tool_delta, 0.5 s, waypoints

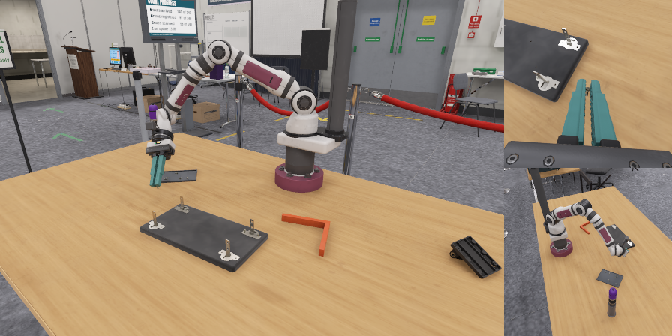R -292 396 861, 0 65 -76, -96 21 18, 6. Camera 1232, 0 38 93, 100 0 0

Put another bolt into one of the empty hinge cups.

R550476570524539464494
